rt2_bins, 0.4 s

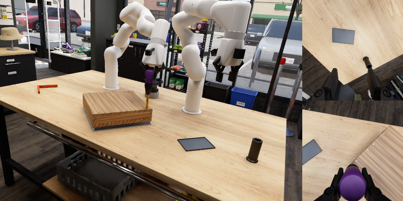R 408 206 268, 44 9 -89, 19 -98 0, 36. L 399 560 331, 0 0 -100, -82 57 0, 58. Camera 1324 738 522, -82 -46 -34, -51 85 9

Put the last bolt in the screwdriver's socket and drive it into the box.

0 127 128 130 128 128 128 252 129 123 128 123 129 130 88
